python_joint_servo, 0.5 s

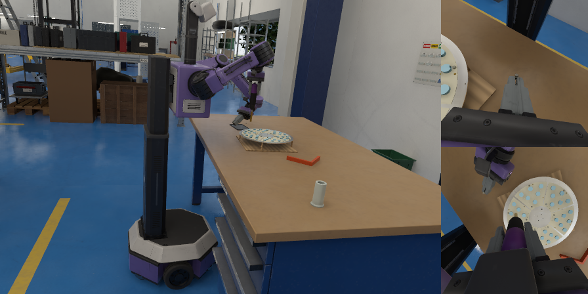R joints 126 18 76 98 -31 -89 31, 435 37 283, 6 16 -99, 94 -35 0, 35. L joints 112 28 34 89 13 -99 71, 386 160 76, -74 -29 -61, -36 93 -1, 2. Torso joints 685. Base. Camera -311 -1701 523, 30 91 -29, 95 -29 8
right.servo_j([2.201, 0.320, 1.327, 1.708, -0.538, -1.560, 0.537])
right.gripper.move(0.035)
left.servo_j([1.954, 0.484, 0.589, 1.547, 0.223, -1.736, 1.246])
left.gripper.move(0.002)
torso.move(0.685)
base.move(0.000, 0.000, 0.000)

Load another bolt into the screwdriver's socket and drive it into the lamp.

right.servo_j([2.202, 0.321, 1.327, 1.709, -0.538, -1.561, 0.537])
right.gripper.move(0.000)
left.servo_j([1.870, 0.592, 0.613, 1.615, 0.415, -1.618, 1.301])
left.gripper.move(0.000)
torso.move(0.686)
